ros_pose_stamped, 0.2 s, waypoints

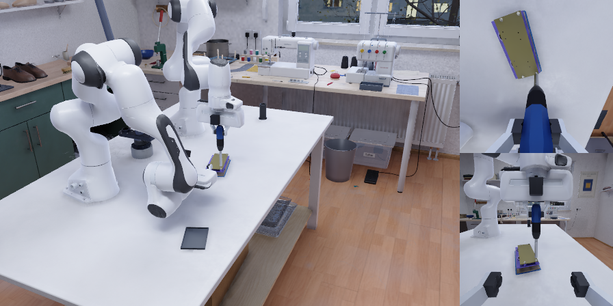R 440 -237 897, 0 99 14, 100 0 -1, 80. L 439 -47 960, -1 -3 -100, 100 0 -1, 28. Camera 1158 -1452 1587, -40 82 -42, 90 42 -2
right_pose: {position: {x: 0.4396, y: -0.2373, z: 0.8967}, orientation: {x: -0.464, y: -0.462, z: -0.532, w: 0.536}}
right_gripper: {position: 0.0798}
left_pose: {position: {x: 0.4389, y: -0.0473, z: 0.9596}, orientation: {x: 0.707, y: 0.707, z: -0.014, w: 0.009}}
left_gripper: {position: 0.0281}

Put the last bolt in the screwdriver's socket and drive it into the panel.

right_pose: {position: {x: 0.4396, y: -0.2374, z: 0.8967}, orientation: {x: -0.464, y: -0.462, z: -0.532, w: 0.536}}
left_pose: {position: {x: 0.4392, y: -0.0476, z: 0.9594}, orientation: {x: 0.707, y: 0.707, z: -0.016, w: 0.009}}
left_gripper: {position: 0.0000}
